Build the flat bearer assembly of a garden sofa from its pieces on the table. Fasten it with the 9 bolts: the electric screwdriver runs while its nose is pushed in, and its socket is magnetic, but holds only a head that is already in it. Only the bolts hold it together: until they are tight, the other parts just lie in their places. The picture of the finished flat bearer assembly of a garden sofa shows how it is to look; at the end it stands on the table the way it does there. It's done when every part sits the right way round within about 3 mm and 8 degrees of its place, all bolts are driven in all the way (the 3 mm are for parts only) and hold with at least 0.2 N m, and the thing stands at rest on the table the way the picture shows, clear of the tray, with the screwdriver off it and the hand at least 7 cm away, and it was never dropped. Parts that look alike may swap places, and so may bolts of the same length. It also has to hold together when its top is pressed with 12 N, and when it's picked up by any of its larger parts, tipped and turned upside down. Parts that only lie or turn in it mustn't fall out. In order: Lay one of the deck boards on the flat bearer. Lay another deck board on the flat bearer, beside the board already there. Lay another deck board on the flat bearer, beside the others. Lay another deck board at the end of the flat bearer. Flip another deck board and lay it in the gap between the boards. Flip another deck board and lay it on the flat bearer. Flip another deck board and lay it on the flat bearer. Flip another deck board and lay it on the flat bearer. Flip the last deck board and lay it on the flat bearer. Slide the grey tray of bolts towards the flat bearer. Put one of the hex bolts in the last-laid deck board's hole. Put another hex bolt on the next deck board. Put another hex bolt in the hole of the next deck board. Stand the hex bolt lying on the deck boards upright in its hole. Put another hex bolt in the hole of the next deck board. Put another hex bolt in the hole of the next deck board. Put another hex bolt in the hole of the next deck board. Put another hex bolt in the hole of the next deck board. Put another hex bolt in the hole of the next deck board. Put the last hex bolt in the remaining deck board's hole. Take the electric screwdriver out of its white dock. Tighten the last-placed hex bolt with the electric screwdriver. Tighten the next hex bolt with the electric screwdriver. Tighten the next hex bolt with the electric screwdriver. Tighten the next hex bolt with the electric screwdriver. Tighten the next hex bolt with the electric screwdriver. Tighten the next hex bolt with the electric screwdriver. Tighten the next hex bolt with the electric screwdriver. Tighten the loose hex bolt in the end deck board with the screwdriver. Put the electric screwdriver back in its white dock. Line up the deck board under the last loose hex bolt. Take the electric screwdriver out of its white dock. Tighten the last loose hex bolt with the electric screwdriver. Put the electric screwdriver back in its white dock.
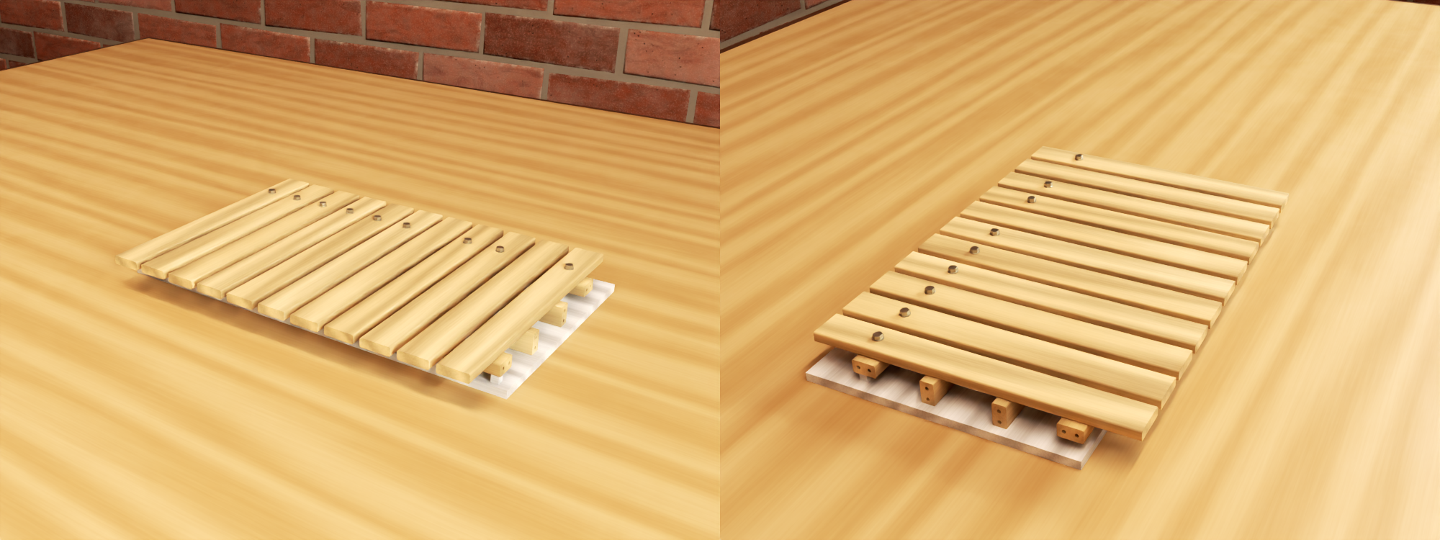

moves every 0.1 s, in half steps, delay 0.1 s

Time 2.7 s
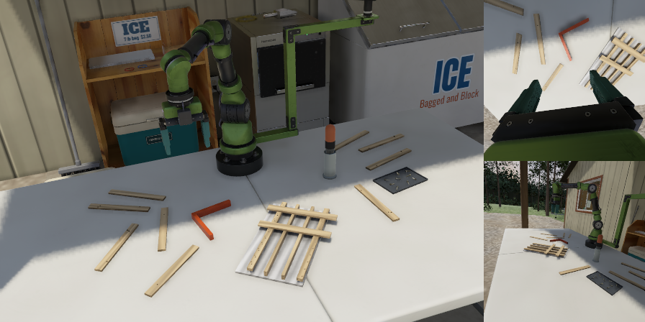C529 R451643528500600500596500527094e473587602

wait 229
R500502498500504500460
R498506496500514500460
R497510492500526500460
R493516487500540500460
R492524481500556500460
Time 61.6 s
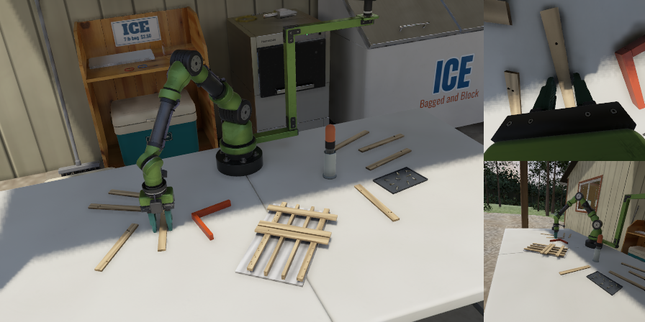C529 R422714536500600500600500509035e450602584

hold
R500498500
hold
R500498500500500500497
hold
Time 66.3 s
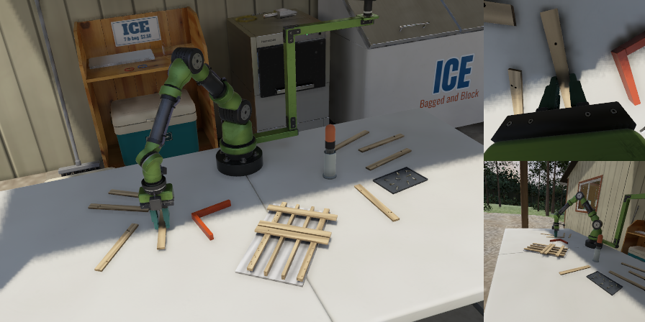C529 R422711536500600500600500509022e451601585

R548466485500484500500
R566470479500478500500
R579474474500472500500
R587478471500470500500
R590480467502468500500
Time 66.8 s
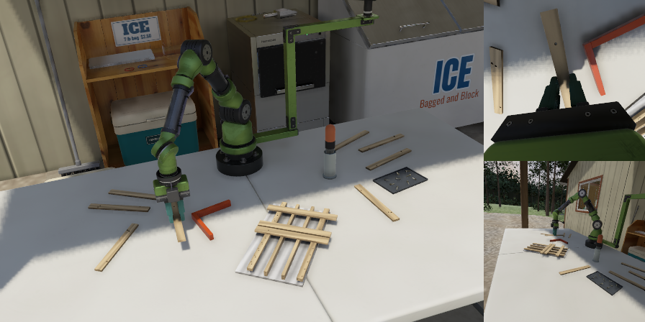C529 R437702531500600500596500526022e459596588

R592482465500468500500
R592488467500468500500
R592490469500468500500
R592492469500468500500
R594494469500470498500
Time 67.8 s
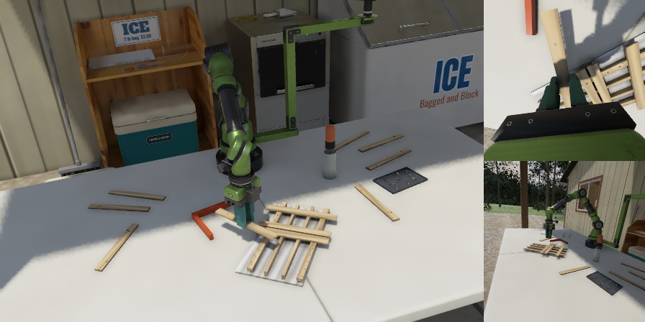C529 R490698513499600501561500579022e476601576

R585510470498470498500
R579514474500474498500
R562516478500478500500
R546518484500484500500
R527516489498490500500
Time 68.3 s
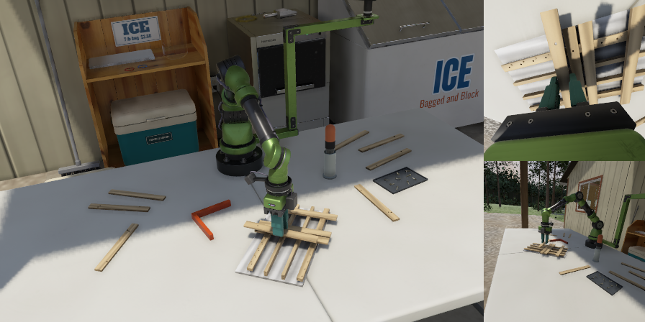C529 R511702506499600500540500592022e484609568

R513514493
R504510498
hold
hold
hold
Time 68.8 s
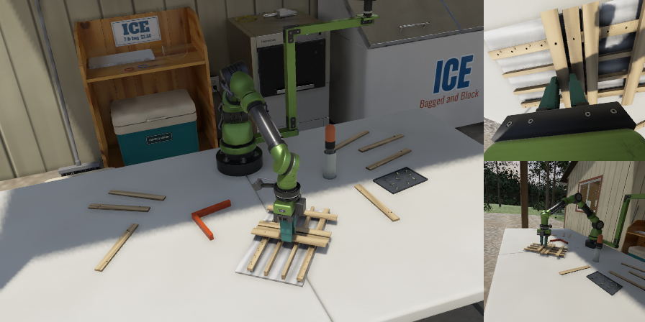C529 R514704505500600500537500593022e485610567

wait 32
R500502500
R498506500
R498508500
R500510500
R502512500
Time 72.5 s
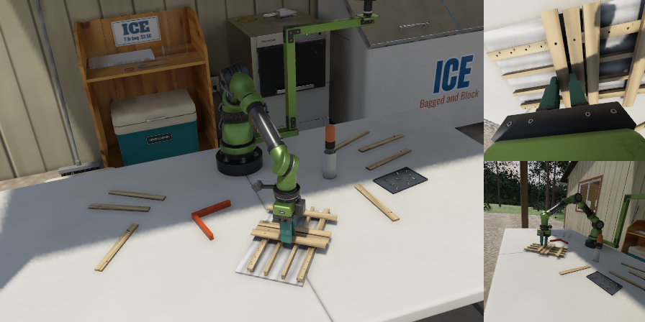C529 R513706505500600500537500593022e485610567

hold
R500504500
hold
hold
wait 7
R500500502500498500500
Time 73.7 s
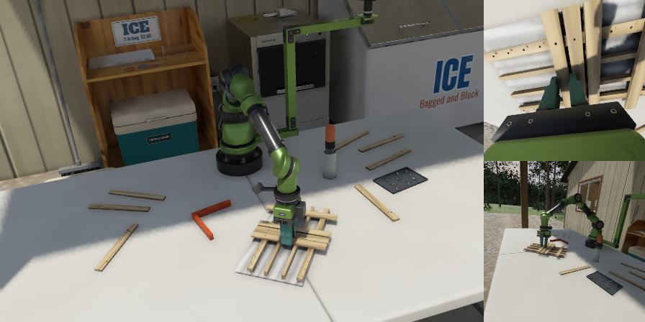C529 R513707505500600500537500593022e485611566

hold
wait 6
R502500500500500500513
hold
R500500500
hold
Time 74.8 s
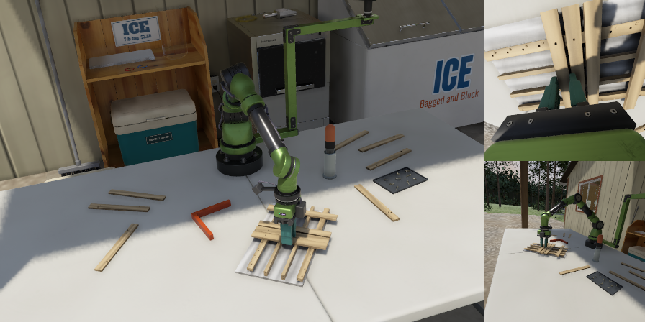C529 R514707505500600500536500593022e485611566

hold
hold
hold
R500490500
R500480500
R502474498
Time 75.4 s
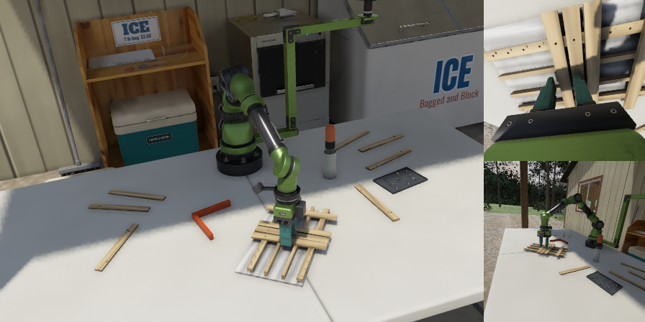C529 R514706505500600500536500593035e485610567

R500474498
R500482500
hold
hold
hold
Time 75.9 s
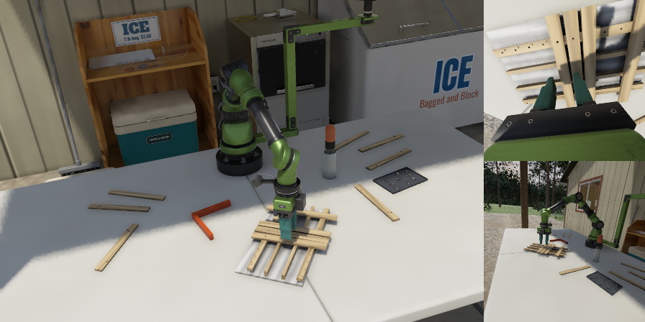C529 R514701505500600500536500593035e485609568

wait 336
R502500500500500500465
R508500497
R517502494
R525504490
R533506489
R536506485
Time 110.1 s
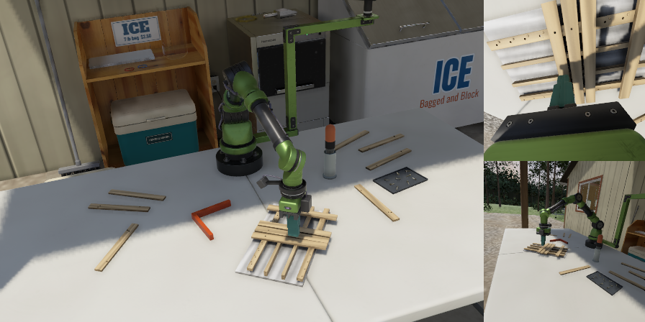C529 R519702503500600500536500593000e488611566

R536508485
R536508485500502500500
R533508487
R525512490
R513514493
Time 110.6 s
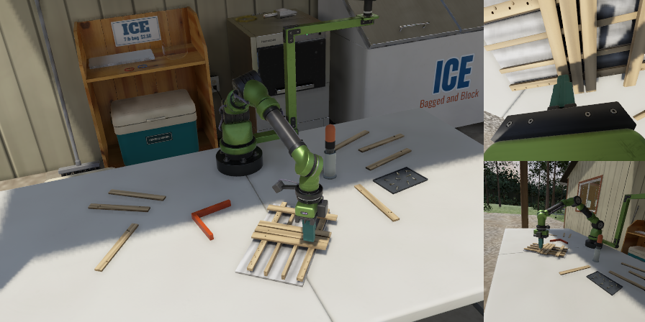C529 R528704500499600500537500593000e494617563

R504514498
R500512500
R500510500
R498506498
R496506496
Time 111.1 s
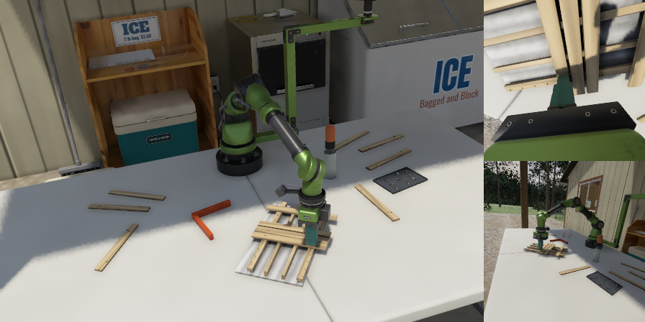C529 R529707499500600500537500593000e494619562

hold
hold
R498504498
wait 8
R498500500
R498496500
R494490501
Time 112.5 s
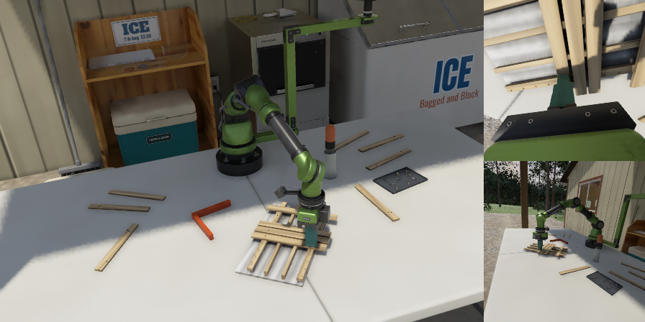C529 R528707499500600500537500593000e494619562

R485484505500500500535
R469480513e473474511
R454478521
R443482524
R445484525
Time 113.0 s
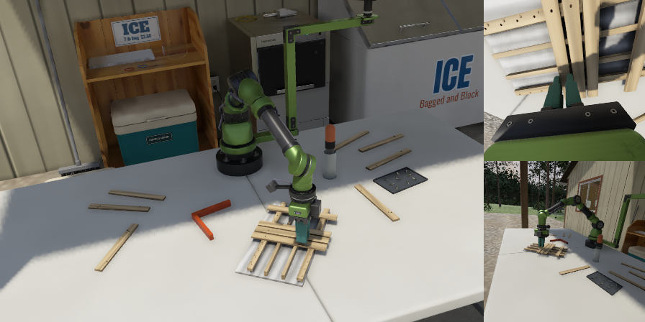C529 R520703502500600500537500593026e487612566

R456490520
R473494513
R487498507
R496498502
hold
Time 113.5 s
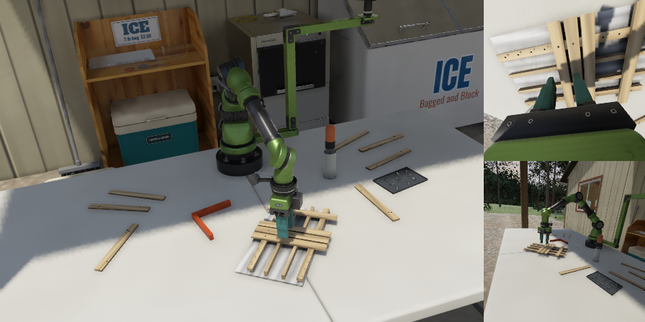C529 R511700506500600500537500593035e483608569

hold
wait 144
R498500502
R487498509
R474494518
R457492528
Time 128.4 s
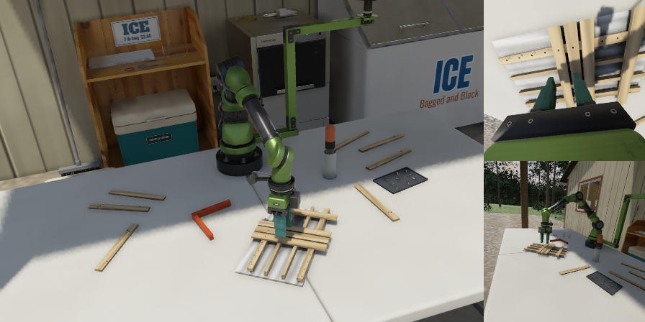C529 R509700507500600500537500593035e483607570

R442492536500498500500
R429492547
R422492555
R420492558
R420490558
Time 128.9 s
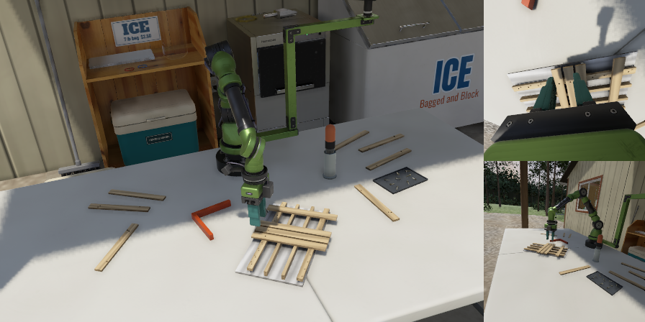C529 R491698519500600500536500593035e475598580

R418492556502498500500
R416494556
R418496556
R418496558
R416496556500498500500
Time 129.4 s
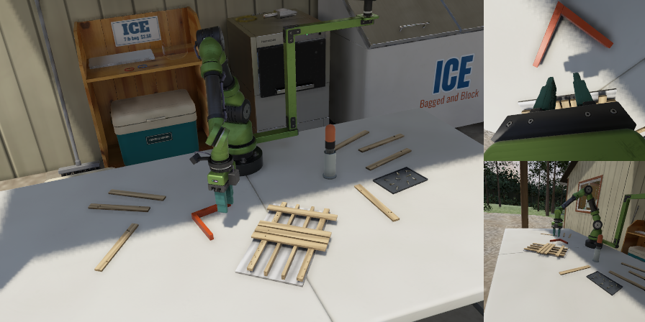C529 R469696535500600500536500593035e468590594

R416498554
R416500554
R416502558e500492524
R416504560
R418504560500498502500e501496512
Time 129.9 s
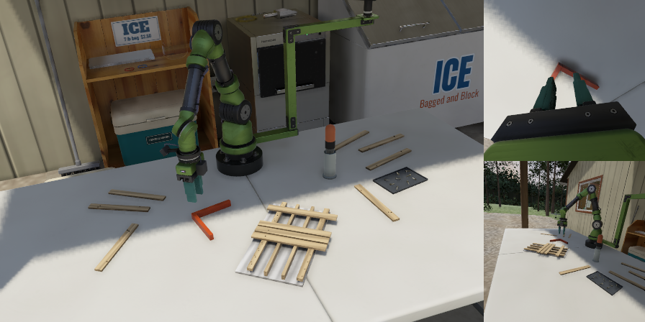C529 R445696550501600500535500594035e466587604

R418506560
R418506556e492502499
R416508558502500500500e489506491
R418510556502498500500
R418514556e475510487
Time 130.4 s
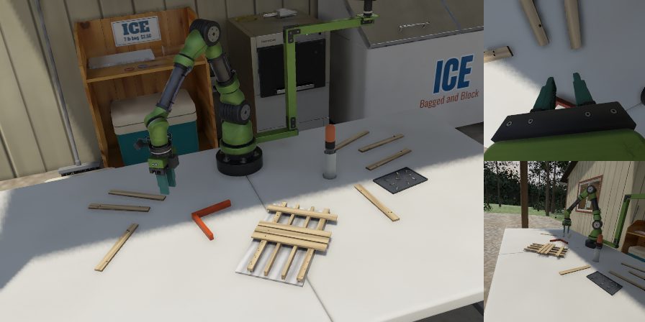C529 R423698566500600500534500594035e464587606

R420516556e474514479
R424514555500498502500e472516475
R426514553
R431512547e468520481
R442508540e472520477
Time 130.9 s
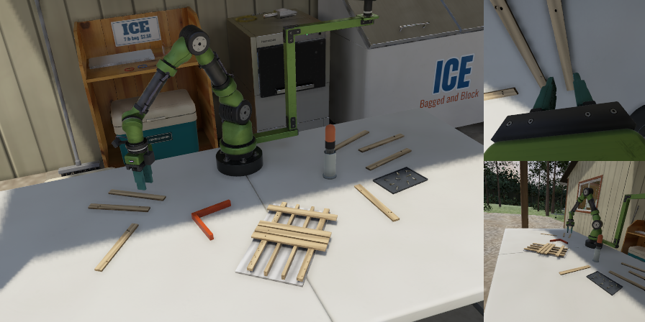C529 R401702581500600500533500594035e456591601

R461506526500498500500
R478504518e489510491
R489502509
hold
hold
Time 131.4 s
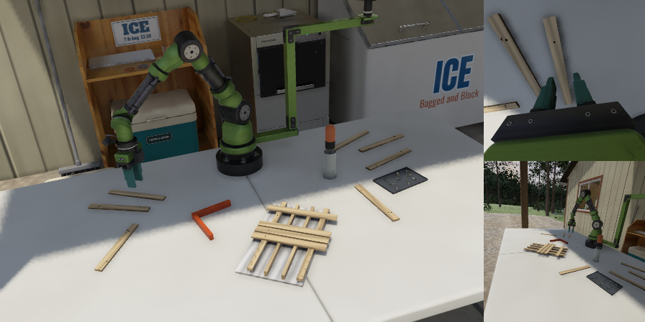C529 R393703587500600500532500595035e451594597

hold
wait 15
R500504498
R498510498
R498522496
R499534494
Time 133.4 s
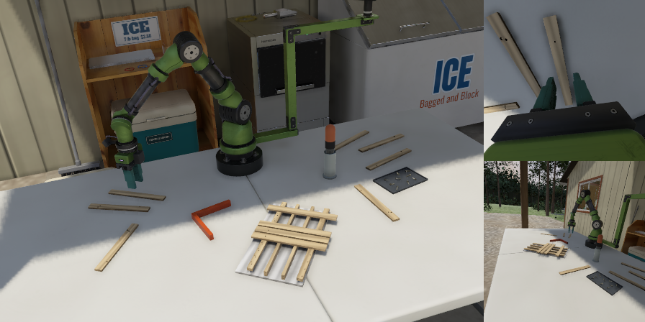C529 R393704587500600500532500595035e450595597

R499538494
R496532498
R496524498
R498518498
R500512500
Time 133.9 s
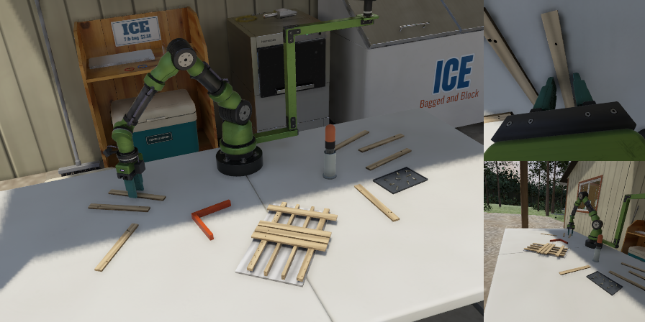C529 R393713585500600500532500595035e445599593

R500506500
hold
R500502500
hold
hold
R500502500
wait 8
R500498500
R500492500500500500497
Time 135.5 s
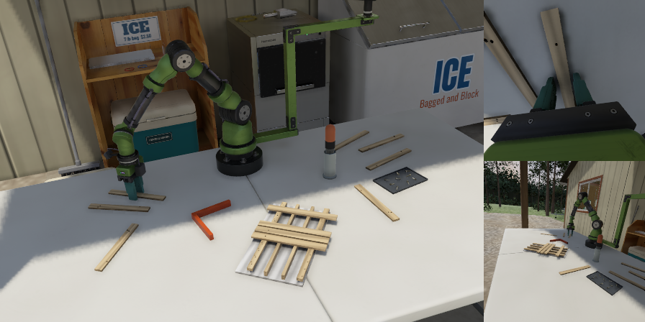C529 R393714585500600500532500595035e445599593

hold
hold
R502500500502500500497
hold
R500500500500500500497
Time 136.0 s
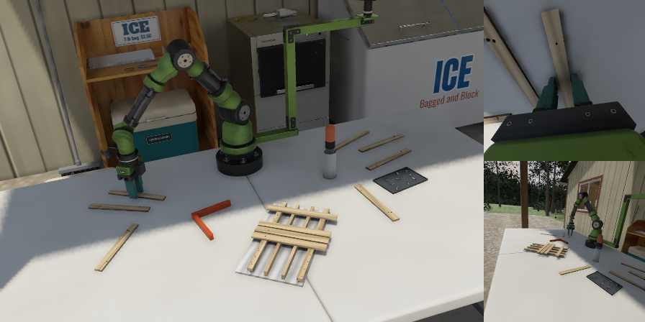C529 R393713585500600501532499595029e445599593

hold
R500500500500500500497
hold
R500500500500500500497
hold
R500500500500500500497
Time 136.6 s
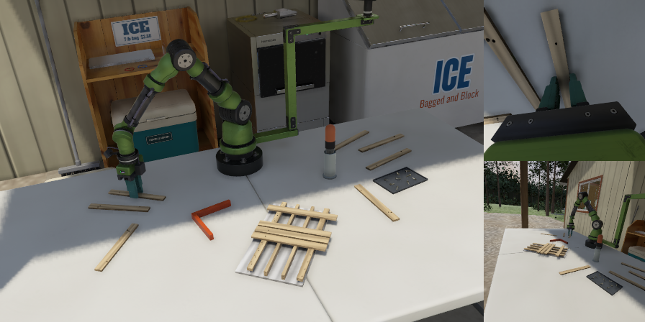C529 R393713585500600501532500595022e445599593

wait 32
R500494500
R502486500
R508476497
R517470492
R534468483
R551470477500502500500
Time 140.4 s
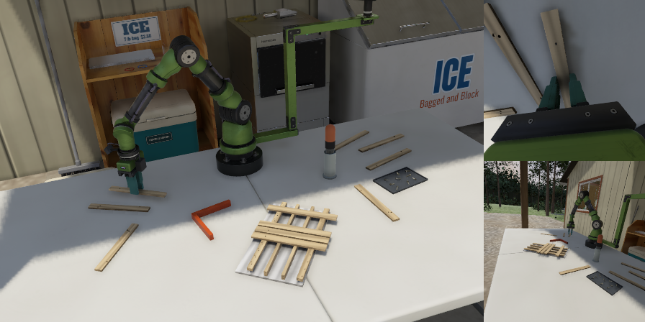C529 R396708584500600500532500595022e451595595

R570474467
R584478460
R591482459
R591484459
R589488457500502498500
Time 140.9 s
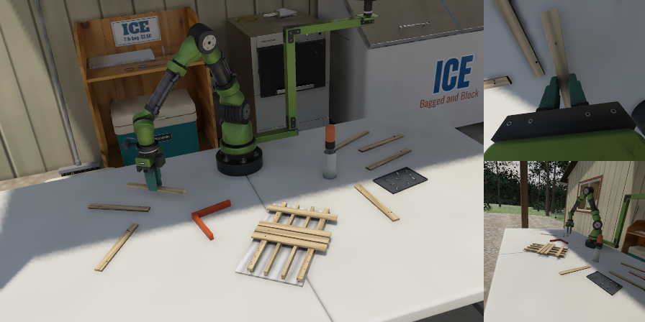C529 R414702575499600500533500594022e464589600

R589490457
R589490457
R587490458
R585490458
R587492458500502500500
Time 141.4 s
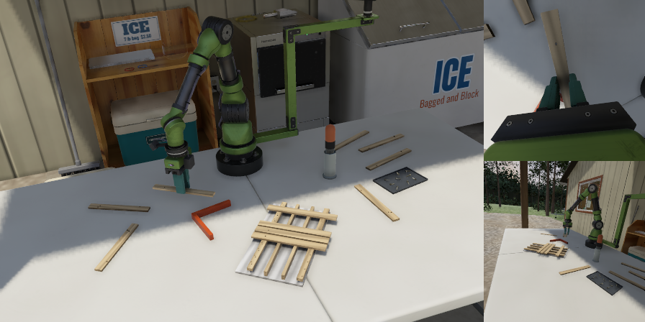C529 R439699564500600501534500594022e474586605

R589494457
R589494457
R589496457
R589500457498502498500
R589502457
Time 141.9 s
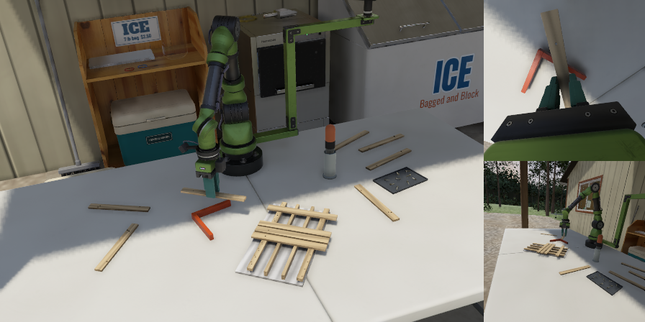C529 R463697552499600501535500594022e480585605

R591502459
R588502461e535512473
R586504460
R587504456500502500500
R589504457
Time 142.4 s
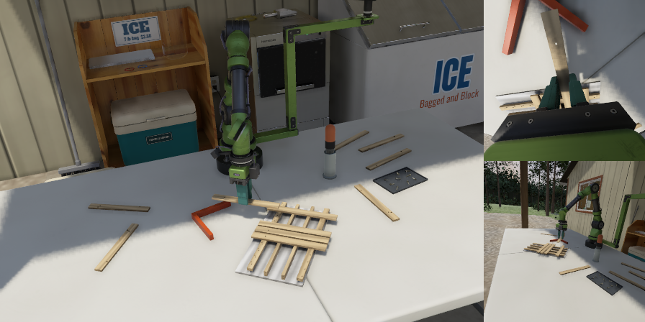C529 R490698539499600500536500593022e491589596

R591504459
R589506459
R582512460
R572516465
R555518473498502498500
